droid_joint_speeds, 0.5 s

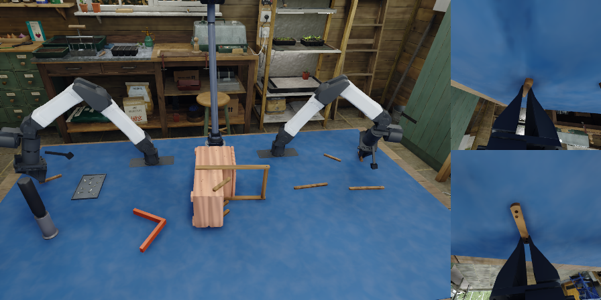R joints -78 31 89 41 85 -17, 155 -727 15, 15 -29 -94, 87 50 -1, 11. L joints -67 31 90 59 125 90, 154 688 14, -54 21 -82, -39 -92 1, 11. Camera 1113 -134 744, -82 14 -55, 15 99 2

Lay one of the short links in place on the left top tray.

[0.00, 0.00, 0.00, 0.00, 0.00, 0.00, 0.91, 0.00, 0.00, 0.00, 0.00, 0.00, -0.01, 0.99]
